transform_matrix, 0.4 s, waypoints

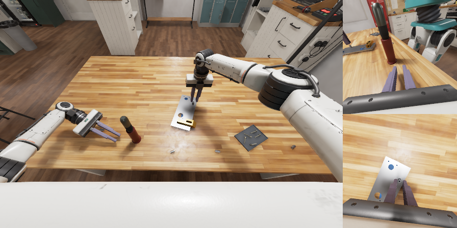R 613 -140 58, 0 0 -100, -1 -100 0, 20. L 378 280 33, -32 -82 -47, -93 36 0, 20. Base. Head 0 55. Camera 142 0 576, 57 0 -82, 0 -100 0
right matrix: 1.000 -0.011 0.005 0.613 -0.011 -1.000 0.000 -0.140 0.005 0.000 -1.000 0.058; gripper: 0.020
left matrix: -0.169 -0.933 -0.318 0.378 -0.439 0.360 -0.823 0.280 0.882 0.001 -0.471 0.033; gripper: 0.020
base: 0.000 0.000 0.000
head: 0.000 0.960

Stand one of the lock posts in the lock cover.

right matrix: 1.000 -0.015 0.005 0.613 -0.015 -1.000 0.004 -0.138 0.005 -0.005 -1.000 0.042; gripper: 0.019
left matrix: -0.173 -0.932 -0.319 0.378 -0.448 0.363 -0.817 0.280 0.877 0.002 -0.481 0.033
